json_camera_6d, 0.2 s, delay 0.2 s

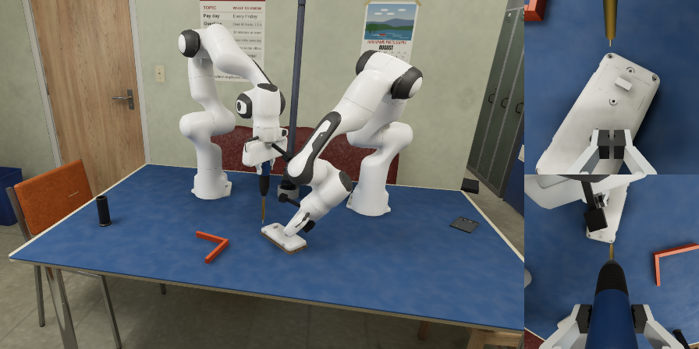R 10 -20 1210, -3 93 36, -64 26 -72, 37. L 98 189 1248, -60 61 52, 41 -32 85, 4. Camera 681, 2 -93 -36
{"right": {"position": [0.010, -0.020, 1.210], "rotation": [0.769, 0.252, -0.587, -0.639, 0.262, -0.723], "gripper": 0.037}, "left": {"position": [0.098, 0.189, 1.248], "rotation": [-0.685, -0.726, 0.054, 0.410, -0.324, 0.853], "gripper": 0.004}}

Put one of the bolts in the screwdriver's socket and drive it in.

{"right": {"position": [0.010, -0.008, 1.213], "rotation": [0.770, 0.253, -0.586, -0.638, 0.263, -0.724], "gripper": 0.027}, "left": {"position": [0.096, 0.198, 1.250], "rotation": [-0.685, -0.726, 0.054, 0.410, -0.324, 0.853], "gripper": 0.007}}
